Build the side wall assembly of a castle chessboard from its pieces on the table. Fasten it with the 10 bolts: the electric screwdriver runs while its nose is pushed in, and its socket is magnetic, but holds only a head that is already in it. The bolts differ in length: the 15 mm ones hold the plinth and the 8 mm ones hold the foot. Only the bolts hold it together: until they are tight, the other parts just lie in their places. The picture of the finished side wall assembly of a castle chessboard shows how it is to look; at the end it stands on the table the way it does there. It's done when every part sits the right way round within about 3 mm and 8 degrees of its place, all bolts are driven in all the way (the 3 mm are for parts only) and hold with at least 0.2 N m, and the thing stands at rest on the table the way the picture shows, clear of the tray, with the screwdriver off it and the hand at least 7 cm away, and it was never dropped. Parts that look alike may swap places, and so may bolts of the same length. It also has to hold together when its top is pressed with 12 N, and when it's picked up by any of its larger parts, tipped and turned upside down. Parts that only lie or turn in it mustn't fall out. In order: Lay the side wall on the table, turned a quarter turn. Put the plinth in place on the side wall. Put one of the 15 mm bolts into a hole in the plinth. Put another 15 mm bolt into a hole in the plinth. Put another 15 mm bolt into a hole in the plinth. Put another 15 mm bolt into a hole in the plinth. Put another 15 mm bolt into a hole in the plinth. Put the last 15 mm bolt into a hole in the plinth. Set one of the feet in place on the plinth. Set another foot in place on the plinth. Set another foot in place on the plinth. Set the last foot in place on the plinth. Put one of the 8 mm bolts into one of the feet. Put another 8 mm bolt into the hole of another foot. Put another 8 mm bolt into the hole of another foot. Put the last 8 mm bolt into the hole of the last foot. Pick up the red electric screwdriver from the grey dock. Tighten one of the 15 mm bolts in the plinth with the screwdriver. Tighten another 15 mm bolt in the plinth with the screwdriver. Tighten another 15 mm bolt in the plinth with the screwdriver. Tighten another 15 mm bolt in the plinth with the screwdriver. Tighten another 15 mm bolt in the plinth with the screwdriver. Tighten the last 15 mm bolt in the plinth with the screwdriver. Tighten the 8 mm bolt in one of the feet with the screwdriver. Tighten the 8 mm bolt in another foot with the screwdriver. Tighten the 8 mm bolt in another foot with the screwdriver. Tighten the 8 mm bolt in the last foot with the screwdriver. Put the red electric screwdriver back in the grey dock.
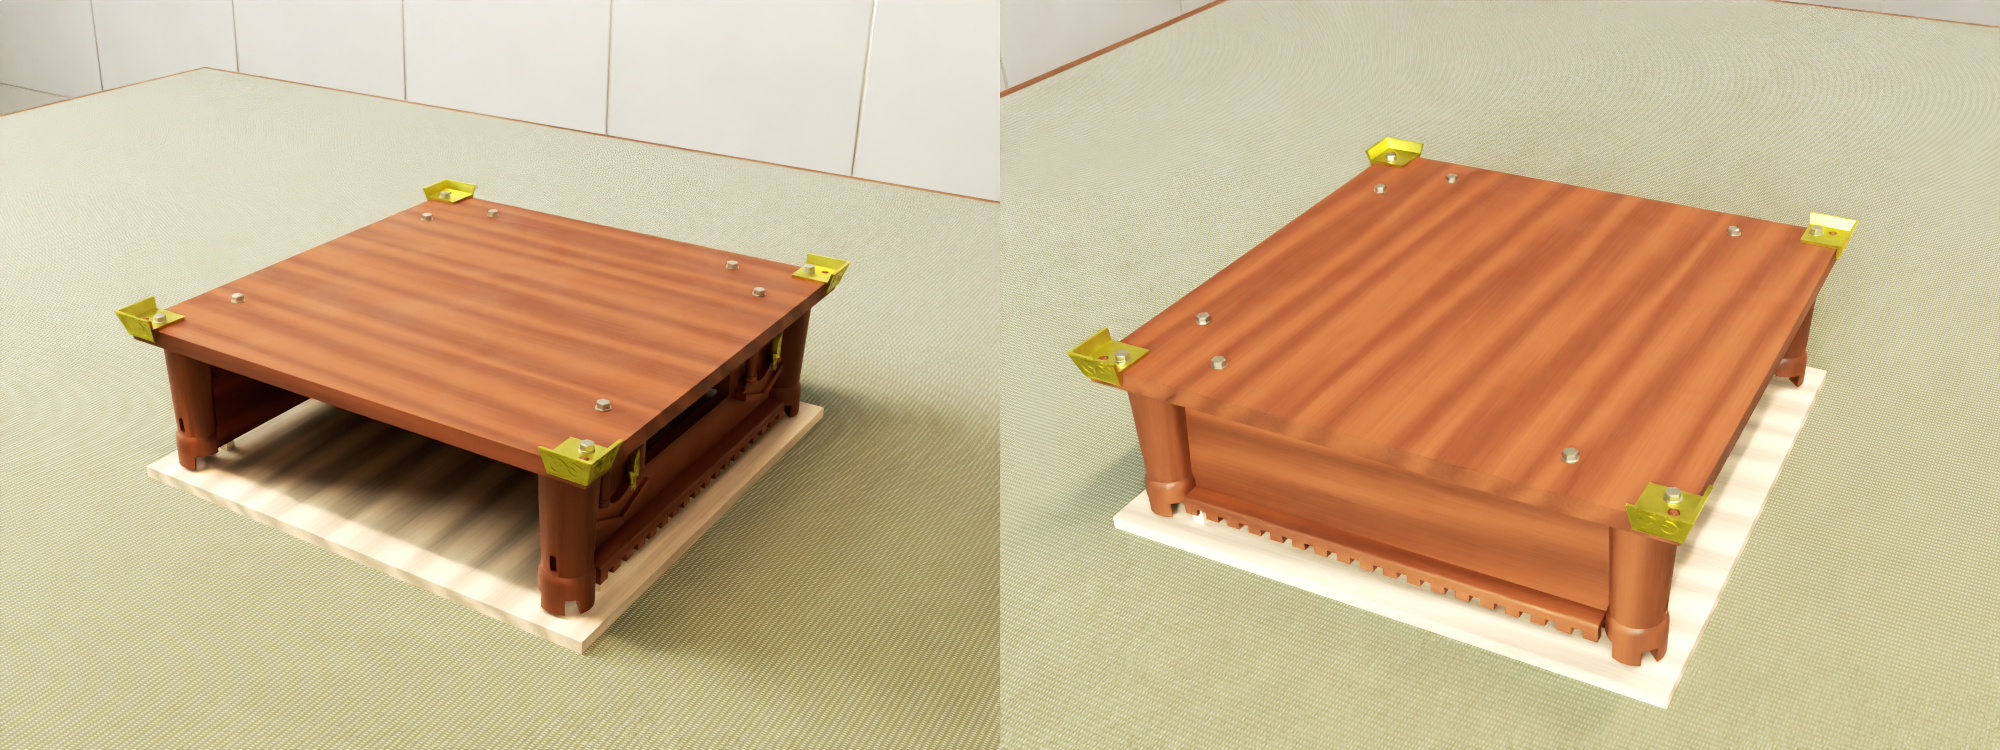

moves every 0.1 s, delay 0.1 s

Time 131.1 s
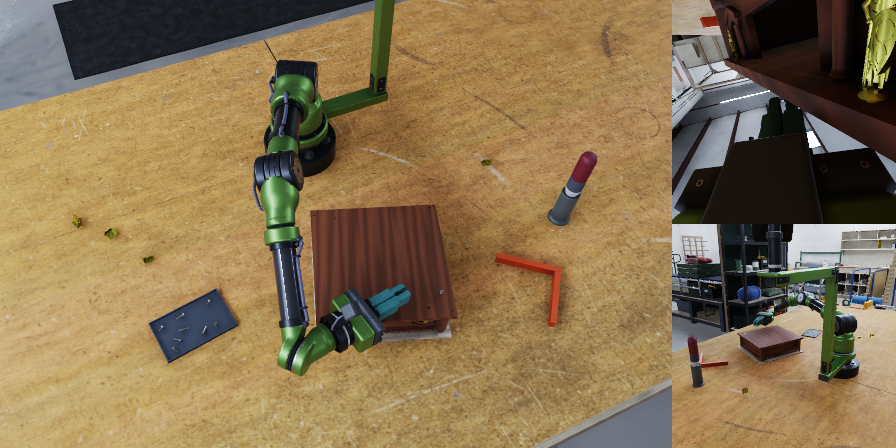C554 R531737386582509556443500582006e474701424

R508501499
R512502498
R514502498
R515502497
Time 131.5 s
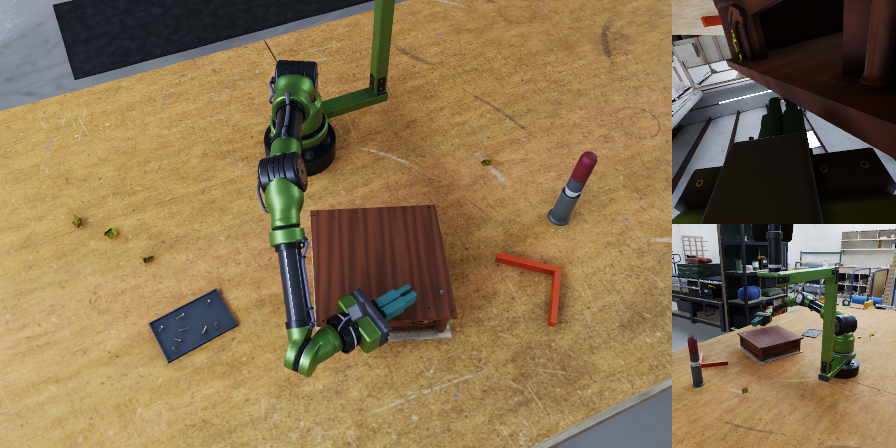C554 R535737385582509557443500582006e477702424

R515502497
R515502498
R513502499
R509502500
